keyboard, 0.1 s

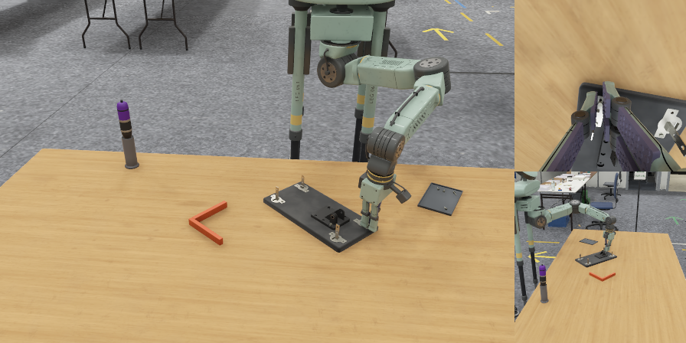R 295 752 1040, -2 99 11, -67 7 -74, 6. Base. Camera 788, 0 50 87, 100 1 0

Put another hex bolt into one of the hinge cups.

> f1 x6
